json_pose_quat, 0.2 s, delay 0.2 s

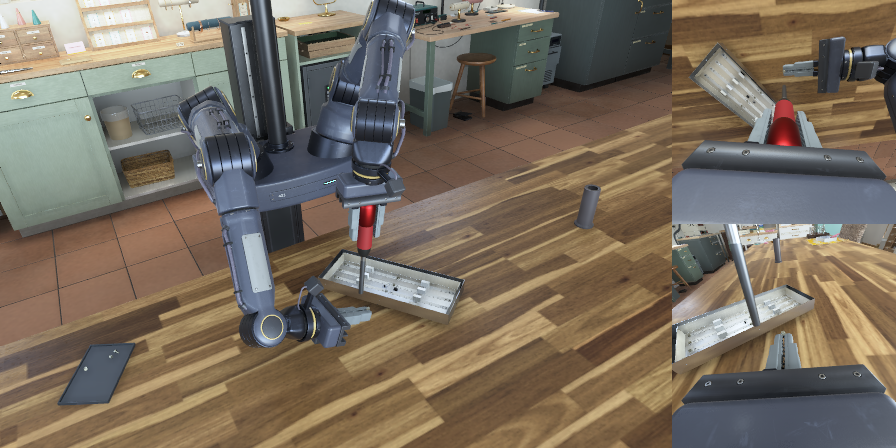R 583 -76 59, -5 94 -33, 100 5 0, 2. L 550 -49 232, -8 -7 -99, -16 -98 9, 35. Base. Camera 1233 -435 742, -76 37 -53, 46 89 -6
{"right": {"position": [0.583, -0.076, 0.059], "rotation": [0.419, -0.564, -0.591, -0.397], "gripper": 0.002}, "left": {"position": [0.550, -0.049, 0.232], "rotation": [0.040, 0.995, -0.081, -0.036], "gripper": 0.035}, "base": [0.000, 0.000, 0.000]}

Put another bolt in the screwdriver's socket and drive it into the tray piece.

{"right": {"position": [0.585, -0.074, 0.059], "rotation": [0.420, -0.568, -0.578, -0.410], "gripper": 0.000}, "left": {"position": [0.589, -0.062, 0.231], "rotation": [-0.001, 0.996, -0.080, -0.028], "gripper": 0.025}}
